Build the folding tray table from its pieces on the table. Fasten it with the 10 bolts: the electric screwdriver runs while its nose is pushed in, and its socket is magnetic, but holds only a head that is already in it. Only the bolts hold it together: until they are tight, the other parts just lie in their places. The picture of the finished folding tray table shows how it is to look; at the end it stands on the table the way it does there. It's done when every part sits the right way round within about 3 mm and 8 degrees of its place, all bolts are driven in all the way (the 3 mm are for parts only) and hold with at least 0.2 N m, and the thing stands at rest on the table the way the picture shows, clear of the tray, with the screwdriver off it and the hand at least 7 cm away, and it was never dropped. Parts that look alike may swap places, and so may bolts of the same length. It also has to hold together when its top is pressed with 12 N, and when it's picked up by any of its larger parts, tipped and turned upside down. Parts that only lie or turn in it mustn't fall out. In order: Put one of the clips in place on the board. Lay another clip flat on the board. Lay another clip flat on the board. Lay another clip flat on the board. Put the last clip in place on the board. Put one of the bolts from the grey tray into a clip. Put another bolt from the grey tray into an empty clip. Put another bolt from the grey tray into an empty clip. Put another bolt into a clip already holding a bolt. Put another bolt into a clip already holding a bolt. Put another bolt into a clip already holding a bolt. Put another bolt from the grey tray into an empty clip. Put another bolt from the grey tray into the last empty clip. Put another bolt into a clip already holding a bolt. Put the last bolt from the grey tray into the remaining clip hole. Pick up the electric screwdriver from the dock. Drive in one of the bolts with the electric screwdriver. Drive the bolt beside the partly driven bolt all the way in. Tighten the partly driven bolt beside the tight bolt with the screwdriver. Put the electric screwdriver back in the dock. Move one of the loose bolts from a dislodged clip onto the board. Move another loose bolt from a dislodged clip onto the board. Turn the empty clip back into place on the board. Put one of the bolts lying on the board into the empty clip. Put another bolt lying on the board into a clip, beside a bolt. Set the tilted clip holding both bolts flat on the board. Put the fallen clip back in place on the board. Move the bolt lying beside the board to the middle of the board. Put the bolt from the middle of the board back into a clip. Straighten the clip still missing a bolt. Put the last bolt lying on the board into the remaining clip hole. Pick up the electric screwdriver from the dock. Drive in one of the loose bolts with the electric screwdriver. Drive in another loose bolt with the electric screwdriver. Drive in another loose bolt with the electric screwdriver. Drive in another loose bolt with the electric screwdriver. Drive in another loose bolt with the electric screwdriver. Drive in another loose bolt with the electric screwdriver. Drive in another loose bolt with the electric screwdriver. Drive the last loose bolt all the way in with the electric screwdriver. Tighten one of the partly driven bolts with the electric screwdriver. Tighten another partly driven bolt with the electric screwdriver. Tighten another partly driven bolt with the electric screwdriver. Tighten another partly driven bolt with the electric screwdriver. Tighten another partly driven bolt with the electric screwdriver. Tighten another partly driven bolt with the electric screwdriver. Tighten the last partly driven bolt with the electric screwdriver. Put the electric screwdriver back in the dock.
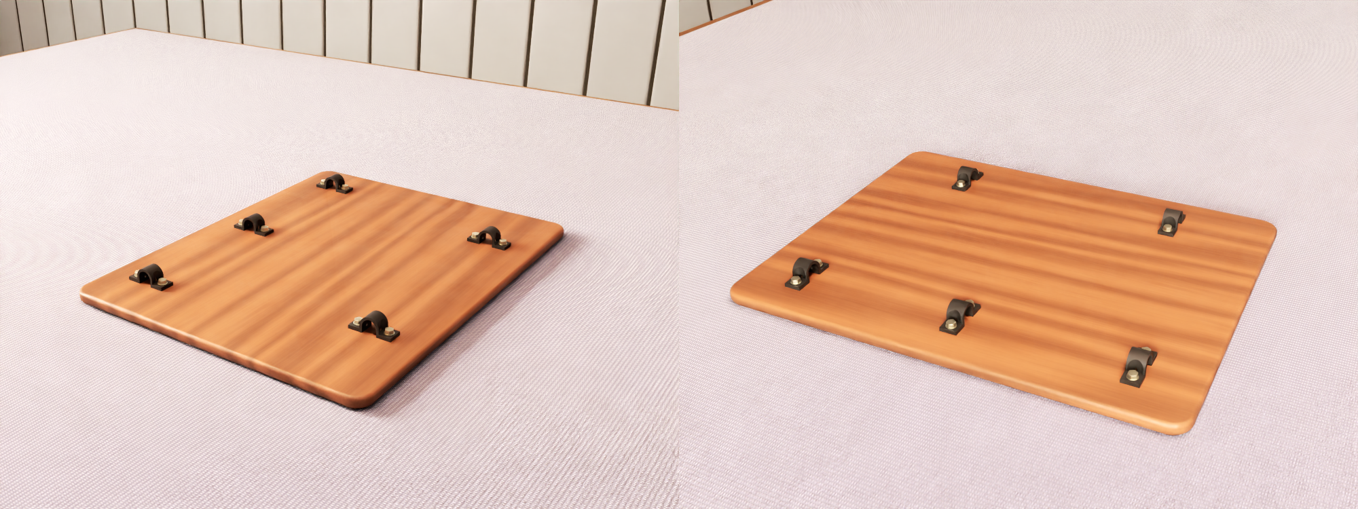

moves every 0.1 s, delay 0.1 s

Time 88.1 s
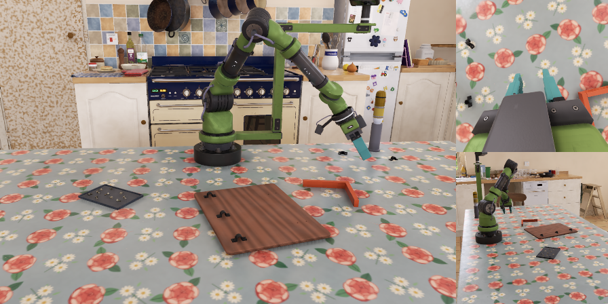C518 R609593531551586491470507405044e520497521

R504502543527533509500
R502502544524534511500
R501501543522535513500
R498500543520535515500
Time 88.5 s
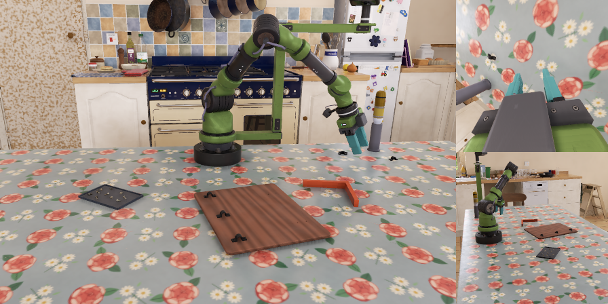C518 R611594547539592502432531433044e526500522

R495500542517536517500
R492501539513535519500e522507516
R491501536510533519500
R492501529506528516500
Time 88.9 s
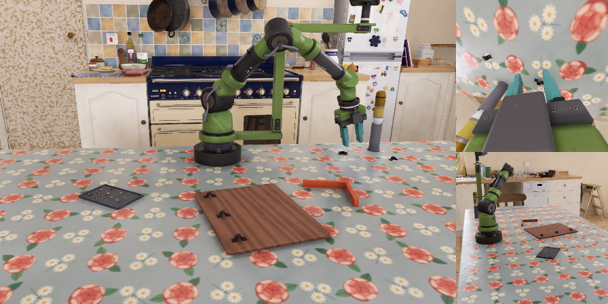C518 R609594565519598511403521485044e535503528

R493501522503521513500
R495504513502513508500
R497508507501506504500
R499508502
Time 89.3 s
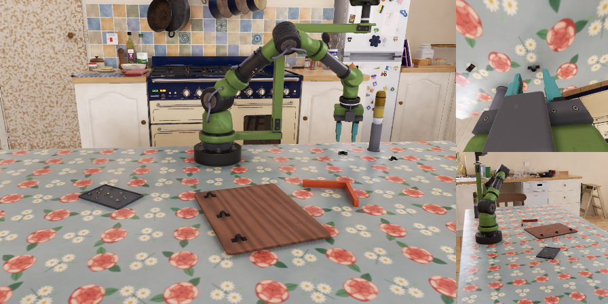C518 R606595575504599514402501520044e542505534

R500507500500500500500
hold
R500502500
hold
